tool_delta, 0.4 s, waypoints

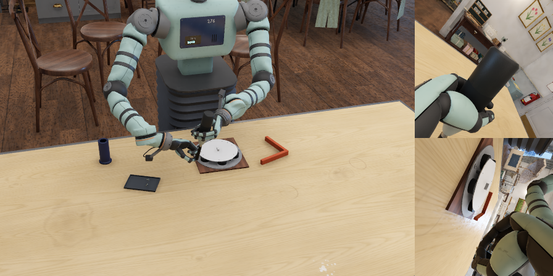R -20 962 1383, 72 50 -48, 56 0 83, 0, tips 15 33 91, 16 43 91, 6 36 59. L -30 831 1358, -95 3 -31, -31 -27 91, 0, tips 12 -37 102, 19 -49 103, 4 -42 103. Base. Camera 1050, 1 53 85, 100 -2 0

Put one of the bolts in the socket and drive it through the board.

R511500504t500501500i500499499m500500499 L504501501500500500500t501491497i500503499m500503499
